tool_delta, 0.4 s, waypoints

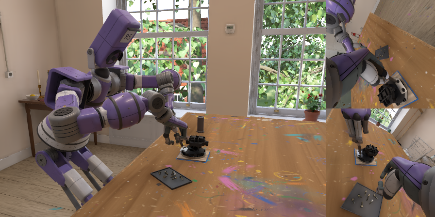R 45 370 962, 1 100 2, 84 -2 55, 2, tips 17 34 106, 18 59 108, 6 44 75, -10 40 66. L 42 341 1144, 42 91 0, 33 -15 93, 22, tips 14 -27 124, 23 -64 126, 7 -63 126, -10 -43 56. Base. Camera 1256, 0 22 97, 100 1 0

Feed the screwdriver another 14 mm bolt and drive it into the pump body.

R486476574502498472499t500500500i500500500m500500500r500500500 L500500499501501500485t503475492i498516494m499510495r500501500 B500500500
